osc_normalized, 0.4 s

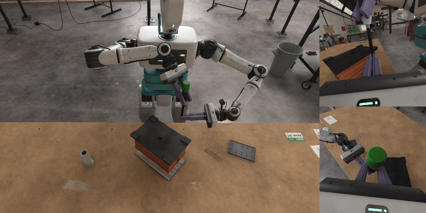R 413 83 1100, 49 44 -75, 67 -75 0, 30. L 403 84 968, 0 -99 -11, -100 0 0, 2. Base. Camera 1087 -64 1767, -69 2 -72, 1 100 2

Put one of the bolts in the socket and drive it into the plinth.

[0.002, 0.001, 0.003, 0.000, 0.000, 0.000, 0.99, 0.000, 0.000, 0.000, 0.002, -0.006, -0.002, 0.75, 0.000, 0.000, 0.000]
